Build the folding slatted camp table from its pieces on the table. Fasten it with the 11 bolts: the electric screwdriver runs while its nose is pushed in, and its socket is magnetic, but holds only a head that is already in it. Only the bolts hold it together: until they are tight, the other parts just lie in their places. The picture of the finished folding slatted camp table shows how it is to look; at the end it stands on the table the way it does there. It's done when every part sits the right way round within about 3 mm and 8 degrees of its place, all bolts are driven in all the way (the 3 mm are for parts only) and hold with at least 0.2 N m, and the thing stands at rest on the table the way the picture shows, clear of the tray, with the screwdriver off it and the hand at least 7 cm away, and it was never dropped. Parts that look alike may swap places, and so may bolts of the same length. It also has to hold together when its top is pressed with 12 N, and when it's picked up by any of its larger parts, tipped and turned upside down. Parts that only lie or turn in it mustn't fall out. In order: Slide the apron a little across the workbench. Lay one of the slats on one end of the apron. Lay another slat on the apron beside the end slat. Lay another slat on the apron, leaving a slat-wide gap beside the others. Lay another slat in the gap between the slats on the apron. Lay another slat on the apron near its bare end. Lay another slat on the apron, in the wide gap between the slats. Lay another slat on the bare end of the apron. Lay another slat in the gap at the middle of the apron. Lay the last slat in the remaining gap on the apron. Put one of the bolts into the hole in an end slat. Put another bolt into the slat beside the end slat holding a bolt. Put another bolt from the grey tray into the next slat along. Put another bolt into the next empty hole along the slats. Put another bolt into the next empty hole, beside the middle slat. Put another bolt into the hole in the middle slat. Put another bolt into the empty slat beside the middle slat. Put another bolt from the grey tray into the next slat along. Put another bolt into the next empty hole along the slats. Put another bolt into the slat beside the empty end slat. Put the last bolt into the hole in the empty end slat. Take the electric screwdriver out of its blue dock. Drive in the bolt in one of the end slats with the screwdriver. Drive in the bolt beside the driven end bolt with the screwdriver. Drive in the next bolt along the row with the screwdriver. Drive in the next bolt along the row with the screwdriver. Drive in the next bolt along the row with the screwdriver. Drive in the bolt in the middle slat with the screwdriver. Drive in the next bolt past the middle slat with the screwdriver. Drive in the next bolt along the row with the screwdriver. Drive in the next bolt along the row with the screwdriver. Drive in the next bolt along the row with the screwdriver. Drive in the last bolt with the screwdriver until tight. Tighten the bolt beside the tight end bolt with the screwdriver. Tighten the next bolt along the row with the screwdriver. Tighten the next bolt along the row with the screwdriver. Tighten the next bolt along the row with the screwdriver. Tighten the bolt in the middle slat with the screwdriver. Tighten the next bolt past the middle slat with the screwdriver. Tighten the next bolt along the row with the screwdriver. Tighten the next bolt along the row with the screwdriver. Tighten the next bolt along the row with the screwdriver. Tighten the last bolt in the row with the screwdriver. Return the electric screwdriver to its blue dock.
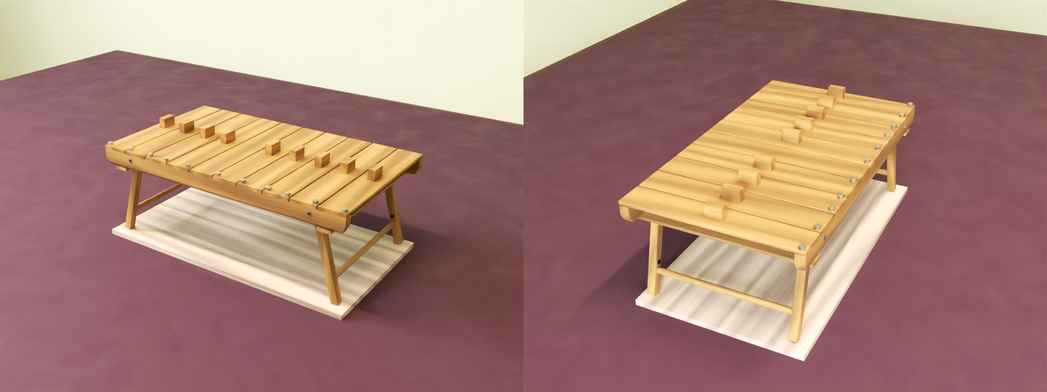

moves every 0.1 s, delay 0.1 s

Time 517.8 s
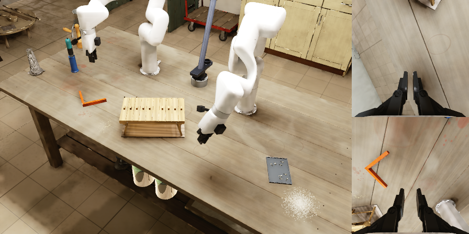C541 R386735652500600500519500598024e474642704 L535744496462593501579531553010e592643585

L547512482509494504500
L550512482509493503500
L550512484509493503500
L551513486510493503500
L553514488510493503500
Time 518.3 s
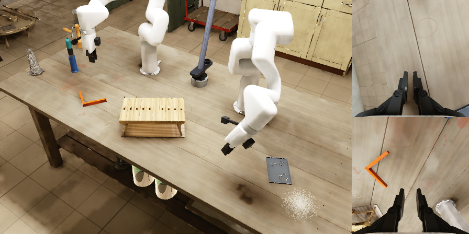C541 R386735652500600500519500598024e474642704 L560750487456589510569527567010e596646574

L551513490510494503500
L552513492510494503500
L551514494510495503500
L550514495510495504500
L551515497511495504500e524521474
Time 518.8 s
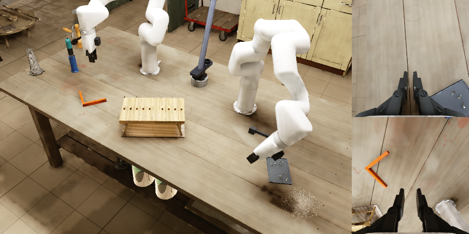C541 R386735652500600500519500598024e474642704 L586757483450584521561517578010e604653561

L552515498511496504500
L550516500512496504500
L549517501512497504500
L546518502511497503500
L536518501509498503500
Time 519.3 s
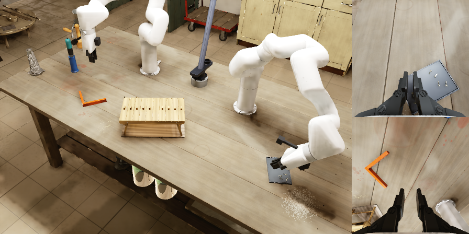C541 R386735652500600500519500598024e474642704 L613764483442575533554505584010e617667548

L527518501507499503500
L517515501504499502500
L508511500
L503507499
L501505500
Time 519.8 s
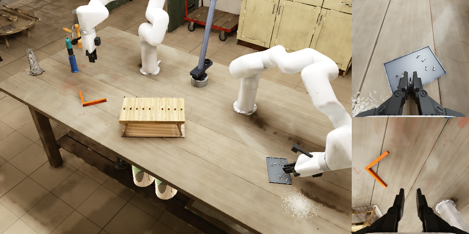C541 R386735652500600500519500598024e474642704 L623772484439570537552499586010e623676543

hold
hold
hold
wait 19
L500502500
L500505500
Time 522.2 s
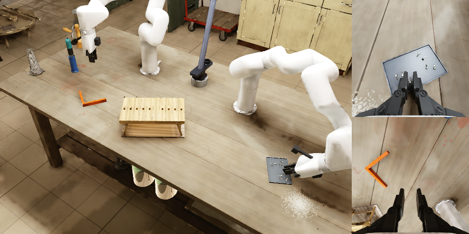C541 R386735652500600500519500598024e474642704 L623773484439570537552499586010e623676543

L499507500
L499506500
L499505500
L499505501
L499504501
